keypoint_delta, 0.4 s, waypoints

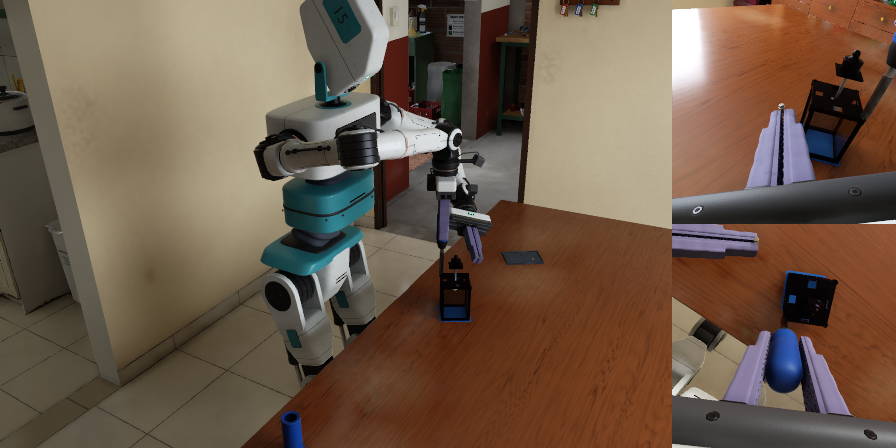R 245 710 1492, -2 100 0, -9 0 -100, 32. L 351 820 1548, 1 35 -94, -94 -31 -13, 2. Base. Camera 1700, -2 41 91, 100 5 0

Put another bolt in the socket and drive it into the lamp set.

R500500500501500490503500510 L480498482444489509436477495 B500500500
